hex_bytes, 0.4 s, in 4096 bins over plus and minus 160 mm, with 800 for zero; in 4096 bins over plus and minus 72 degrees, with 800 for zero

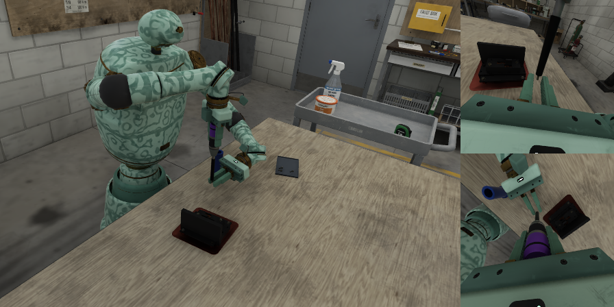R -5 529 987, 0 100 1, 52 1 -86, 35. L 3 698 995, -72 22 -66, -67 0 74, 16. Base. Camera 784, 4 50 86, 100 -9 0

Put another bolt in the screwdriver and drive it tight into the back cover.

7FA8057FB800800800C5F8047FD7C4800800800D7B800800800
